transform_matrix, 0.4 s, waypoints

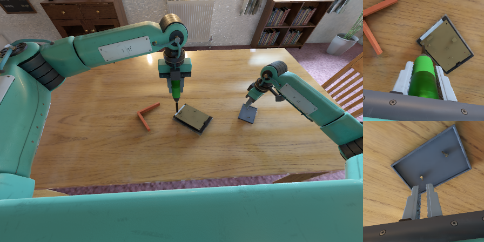R 608 -383 39, 9 7 -99, -61 80 0, 11. L 560 -7 202, 0 -1 -100, 1 -100 1, 35. Base. Head -3 54. Camera 129 -6 582, 58 -3 -81, -5 -100 0
right matrix: -0.790 -0.607 0.089 0.608 -0.603 0.795 0.069 -0.383 -0.113 0.001 -0.994 0.039; gripper: 0.011
left matrix: 1.000 0.009 0.001 0.560 0.009 -1.000 -0.006 -0.007 0.001 0.006 -1.000 0.202; gripper: 0.035
base: 0.000 0.000 0.000
head: -0.054 0.944

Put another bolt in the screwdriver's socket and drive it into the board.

right matrix: -0.796 -0.598 0.092 0.607 -0.594 0.802 0.065 -0.384 -0.113 -0.003 -0.994 0.032
left matrix: 1.000 0.009 0.001 0.560 0.009 -1.000 -0.006 -0.006 0.001 0.006 -1.000 0.203; gripper: 0.000
